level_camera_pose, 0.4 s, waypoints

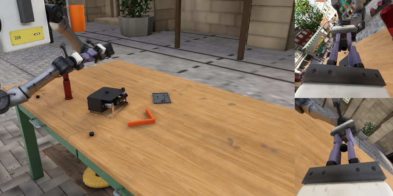R -345 352 1403, 45 0 89, 63 -71 -32, 21. L -328 351 1435, -46 0 -89, -45 86 23, 29. Base. Camera 1363, -1 39 92, 100 2 0
R414588601545500589563429468021 L418588609454500411455586523029 B500500500

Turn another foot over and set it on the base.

R414588601545501589563429469000 L417588607454500411455586523029
